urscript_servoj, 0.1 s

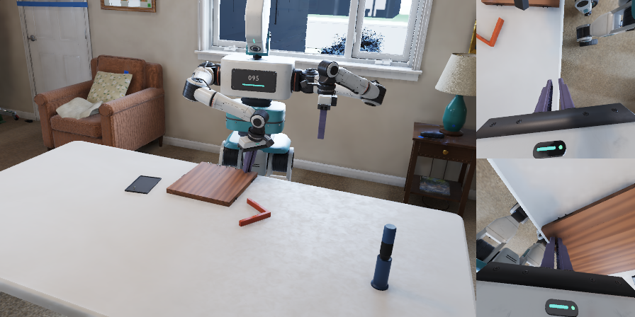R joints 90 -3 -107 82 -77 87 38, 350 25 35, -21 -21 -96, 70 -71 0, 6. L joints 84 65 -59 114 -82 114 -41, 390 321 235, 0 0 -100, -100 0 0, 16. Torso joints 310. Base. Camera 2025 326 767, -91 -19 -37, -21 98 3
servoj([1.5638, -0.0470, -1.8616, 1.4390, -1.3459, 1.5128, 0.6662]) # right
rq_move(243) # right
servoj([1.4599, 1.1375, -1.0319, 1.9821, -1.4333, 1.9892, -0.7101]) # left
rq_move(223) # left
set_torso([0.310])
set_base([0.000, 0.000, 0.0000])

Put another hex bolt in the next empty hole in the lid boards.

servoj([1.5562, -0.0535, -1.8669, 1.4225, -1.3436, 1.5172, 0.6599]) # right
rq_move(255) # right
servoj([1.4593, 1.1374, -1.0322, 1.9807, -1.4335, 1.9882, -0.7114]) # left
set_base([0.000, 0.000, -0.0002])
